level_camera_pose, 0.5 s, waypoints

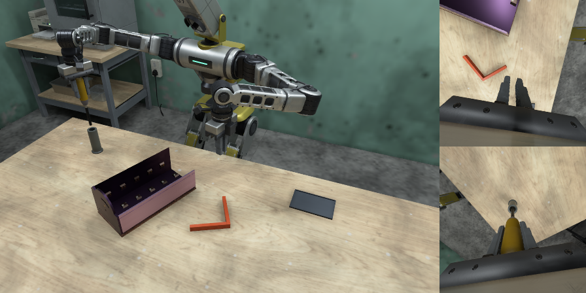R -529 546 1132, 0 100 0, -68 0 -74, 31. L 8 625 872, 0 100 0, 60 0 80, 13. Base. Camera 824, 0 58 82, 100 -1 0
R368637533500600500432500426031 L502656468500600500560500580013 B500500500

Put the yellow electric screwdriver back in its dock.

R367640533500600500432500426000
